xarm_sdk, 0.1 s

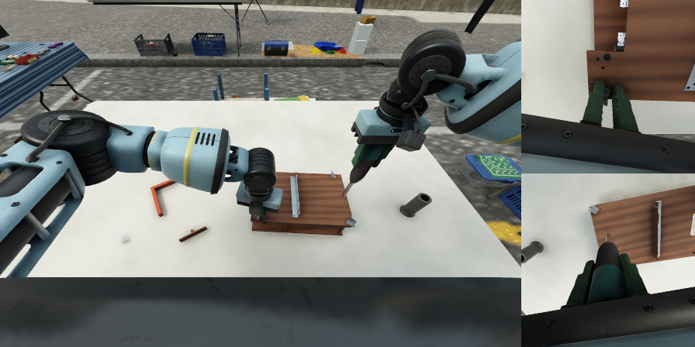R 446 -243 289, -1 -1 -100, 0 100 -1, 32. L 408 3 96, -1 0 -100, -25 -97 0, 13. Base. Camera 156 0 609, 62 0 -78, 0 -100 0
right.set_servo_cartesian([445.8, -243.2, 289.2, -179.6, -0.4, 179.9])
right.set_gripper_position(250)
left.set_servo_cartesian([407.6, 3.2, 95.7, -179.9, 0.4, -14.2])
left.set_gripper_position(101)
base.move(0.0, 0.0, 0.0)

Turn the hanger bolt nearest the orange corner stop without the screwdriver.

right.set_servo_cartesian([445.5, -243.0, 290.7, -179.7, -0.3, 180.0])
right.set_gripper_position(0)
left.set_servo_cartesian([407.6, 5.2, 95.7, -179.9, 0.4, -0.2])
